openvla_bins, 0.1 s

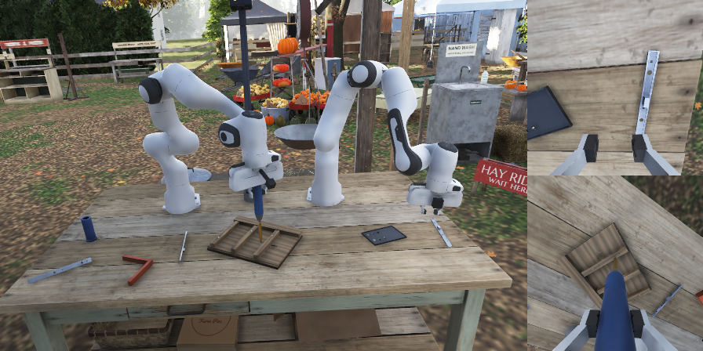R -20 61 1255, 6 93 37, -86 24 -46, 32. L 669 144 1426, -2 89 45, 100 5 -6, 36. Camera 798, -5 -92 -38

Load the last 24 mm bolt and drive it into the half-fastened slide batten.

128 128 128 128 128 128 1 140 131 131 124 132 125 114
